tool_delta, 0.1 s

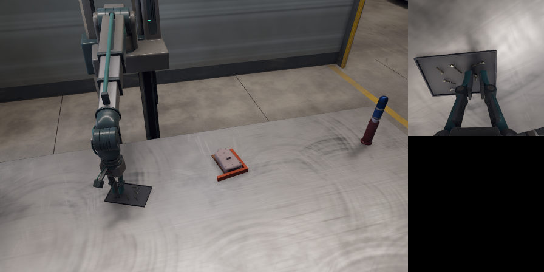R -297 858 788, 1 100 1, -97 0 23, 12. Base. Camera 888, 1 62 79, 100 -1 0

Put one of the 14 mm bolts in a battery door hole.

R499500501500500502500 B500500500
